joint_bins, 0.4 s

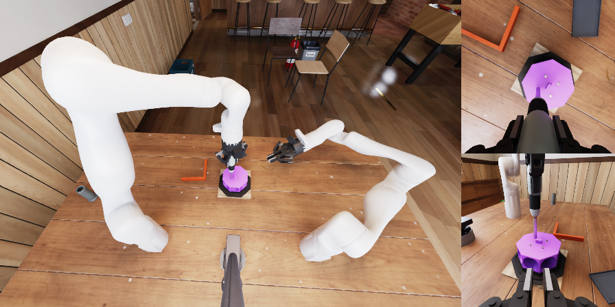R joints -54 95 -89 100 26 65 81, 416 -175 160, -32 89 -33, 94 34 0, 12. L joints 44 19 -6 98 2 64 -80, 335 21 238, 0 0 -100, 50 -87 0, 34. Camera -85 4 819, 62 3 -79, 5 -100 0

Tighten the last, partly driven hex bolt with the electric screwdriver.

128 128 128 128 128 128 128 35 128 128 128 128 128 128 128 73
